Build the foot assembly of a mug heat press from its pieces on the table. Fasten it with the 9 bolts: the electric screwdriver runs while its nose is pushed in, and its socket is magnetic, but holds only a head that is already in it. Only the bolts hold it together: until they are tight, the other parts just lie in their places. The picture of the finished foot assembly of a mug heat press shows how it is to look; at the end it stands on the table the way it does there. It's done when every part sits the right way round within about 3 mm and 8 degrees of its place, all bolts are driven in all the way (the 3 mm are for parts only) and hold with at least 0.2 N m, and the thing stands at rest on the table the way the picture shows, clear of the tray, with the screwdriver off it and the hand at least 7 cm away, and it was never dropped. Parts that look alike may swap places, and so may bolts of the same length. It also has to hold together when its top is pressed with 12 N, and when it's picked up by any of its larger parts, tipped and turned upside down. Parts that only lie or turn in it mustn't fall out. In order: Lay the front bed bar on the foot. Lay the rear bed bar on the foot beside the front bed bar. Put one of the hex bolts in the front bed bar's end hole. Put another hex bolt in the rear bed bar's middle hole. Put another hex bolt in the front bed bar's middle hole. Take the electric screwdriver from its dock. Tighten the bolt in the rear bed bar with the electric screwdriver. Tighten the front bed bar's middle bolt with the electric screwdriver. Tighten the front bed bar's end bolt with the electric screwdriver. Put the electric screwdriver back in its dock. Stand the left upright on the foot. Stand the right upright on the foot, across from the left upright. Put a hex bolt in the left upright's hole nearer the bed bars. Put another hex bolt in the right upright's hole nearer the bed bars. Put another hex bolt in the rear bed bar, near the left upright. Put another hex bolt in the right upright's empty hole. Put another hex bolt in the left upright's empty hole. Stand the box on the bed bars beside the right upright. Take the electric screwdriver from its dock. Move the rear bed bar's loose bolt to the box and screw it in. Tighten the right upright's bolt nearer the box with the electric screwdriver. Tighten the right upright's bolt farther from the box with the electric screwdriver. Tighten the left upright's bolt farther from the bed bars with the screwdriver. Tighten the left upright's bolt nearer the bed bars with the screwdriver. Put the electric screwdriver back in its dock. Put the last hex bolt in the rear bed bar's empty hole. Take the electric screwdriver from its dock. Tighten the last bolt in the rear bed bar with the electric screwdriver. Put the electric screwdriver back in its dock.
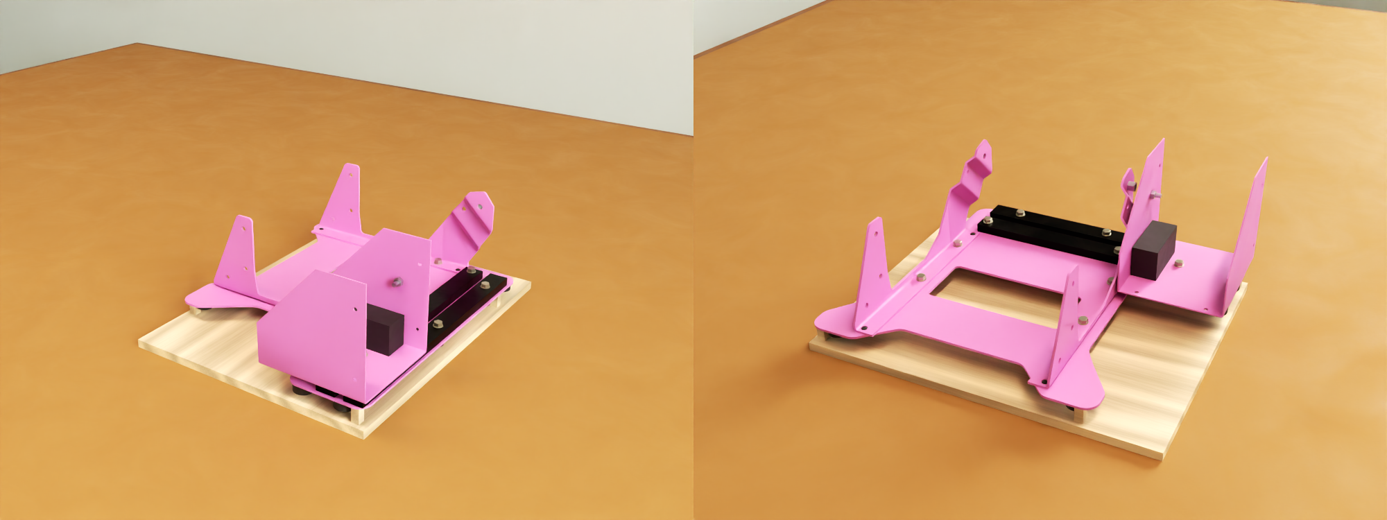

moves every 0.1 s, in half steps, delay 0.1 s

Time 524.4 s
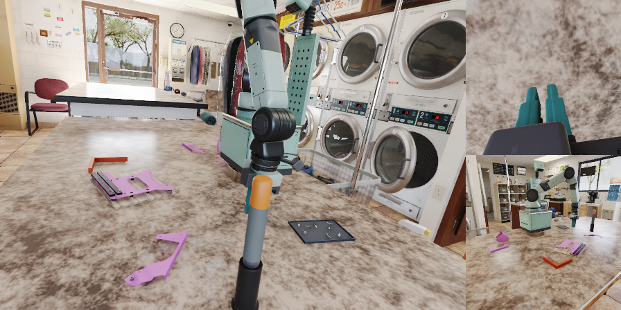C517 R525579394492599509459488591011e511449425

R579504509510552522500
R575502512509550527500
R573500512508548531500
R567500514507544535500
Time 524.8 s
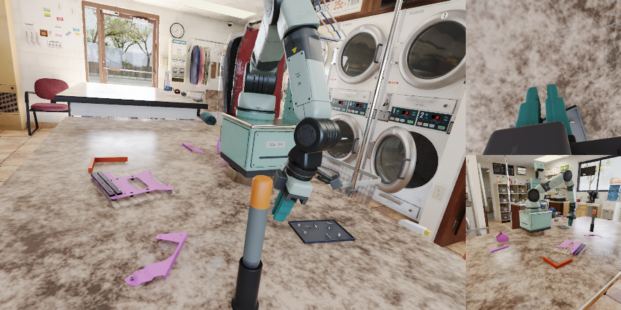C517 R541580397480596521498479598011e531452421

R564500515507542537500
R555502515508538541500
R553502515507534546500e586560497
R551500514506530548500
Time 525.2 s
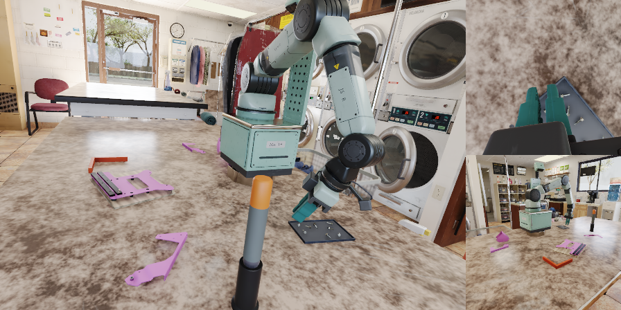C517 R554580400462586534533478592011e551460420

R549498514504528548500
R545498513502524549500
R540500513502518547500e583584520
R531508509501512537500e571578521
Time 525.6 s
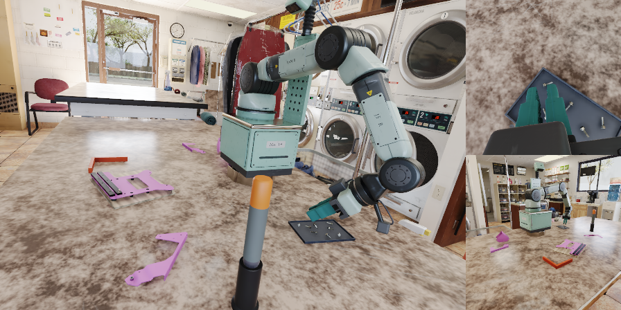C517 R564579402443569545555492583011e568475421

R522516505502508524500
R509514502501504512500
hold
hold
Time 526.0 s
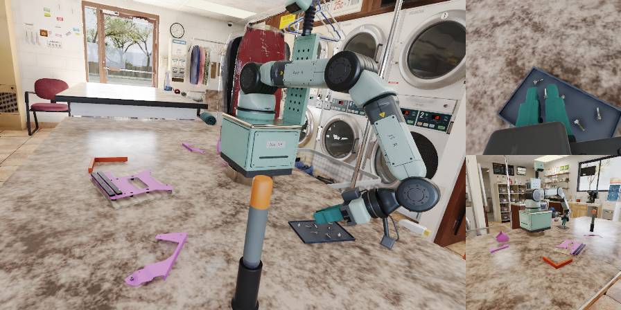C517 R568581404435559548560500580011e578488424

hold
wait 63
R498502500e507502504
R495512505e515506509
R490522509e517510510
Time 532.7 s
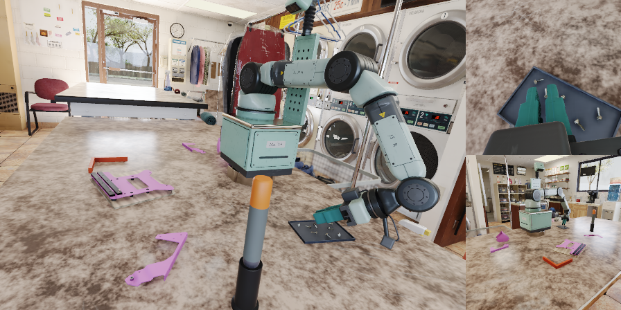C517 R568582403435559548560500580011e579488424

R486526512
R484526510
R488520509
R493514506
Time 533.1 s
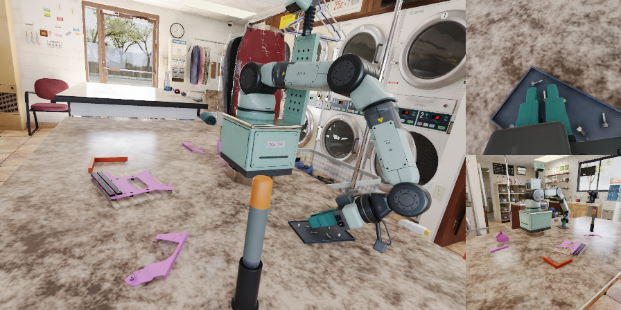C517 R565586406435559548560500580011e581491426

R497506503
hold
hold
R500500500500500500489
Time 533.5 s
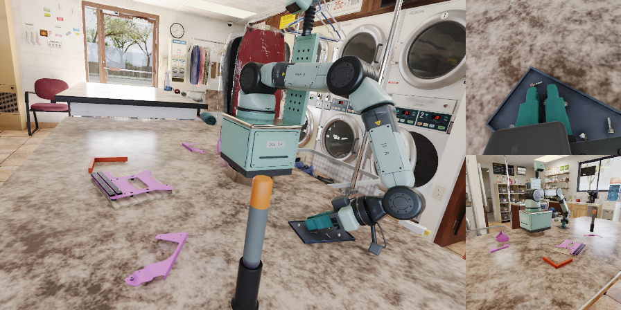C517 R564588406435559548560500580011e580491425

hold
hold
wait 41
R500498500
R496482499501500498500
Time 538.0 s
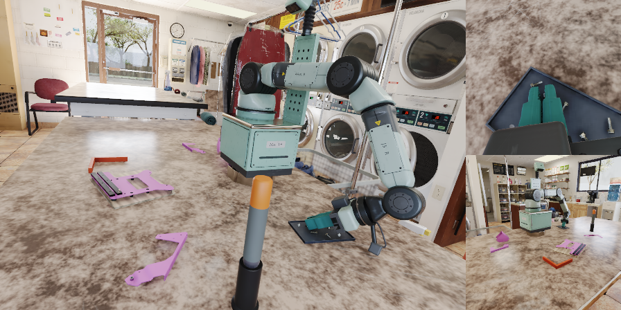C517 R564588406435559548560500580006e580491425

R489466497503498495500
R466462494511496485500
R442466492520494474500
R417472488528492464500
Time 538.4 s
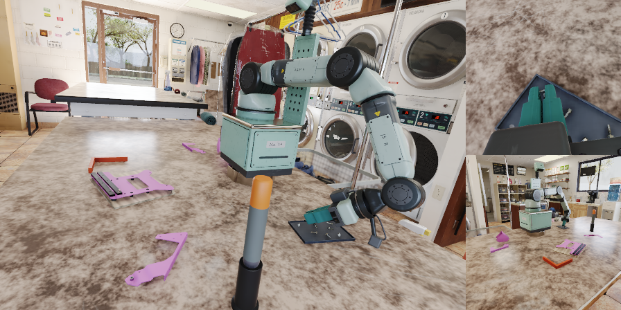C517 R561583406437560549558495581006e578485425

R405480485530488457500
R398484487528488454500
R390482491525486452500
R391480492523484451500
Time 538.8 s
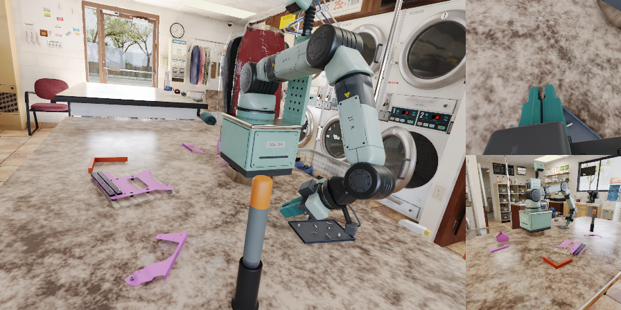C517 R542578403451565558546463581006e559475417

R398482495519484452500
R389484495516482450500
R390488499513482451500
R391490503509482452500
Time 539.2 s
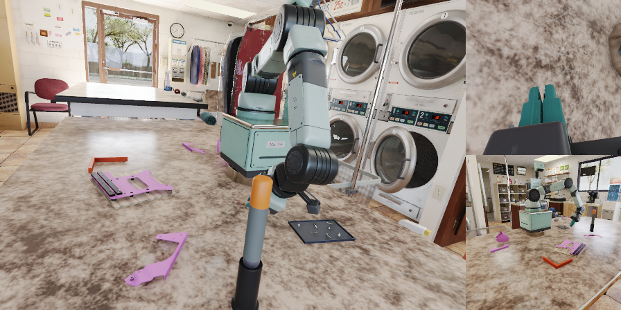C517 R520575402468571563519440578006e534468414

R390492507507480453500
R392494507503478454500e382490524
R393498508499478457500
R392498513498480459500
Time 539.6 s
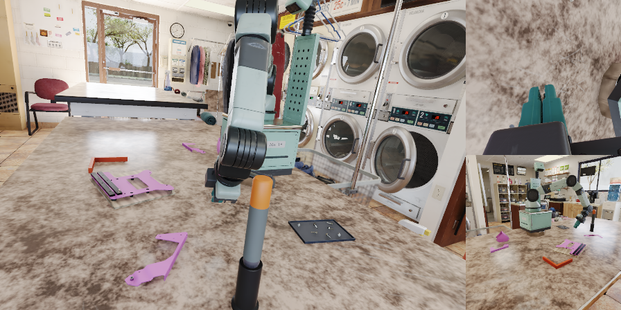C517 R497573403484576563486435575006e510465417

R391498517496480460500
R390498522493478463500
R393500525491478465500
R395504526490478468500
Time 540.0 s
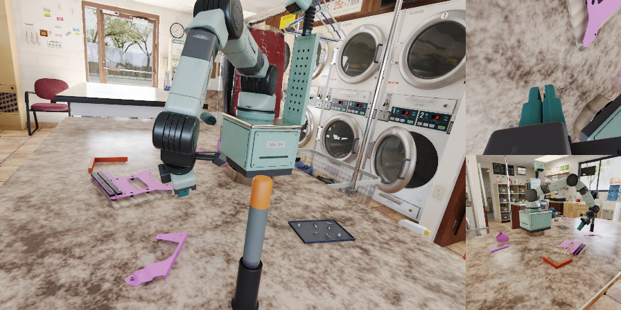C517 R475573406498580560458445572006e490465424

R394506529490480469500
R396504528489480472500
R392502531487478472500
R397504534487478474500
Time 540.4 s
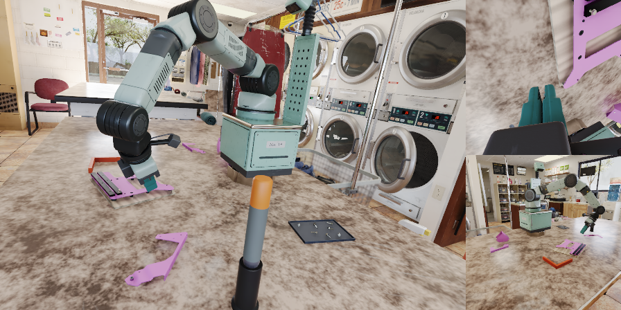C517 R453573411508584554437462568006e473468434

R399506540486480477500
R402508543486480479500
R400508546485480481500
R403510547485480483500
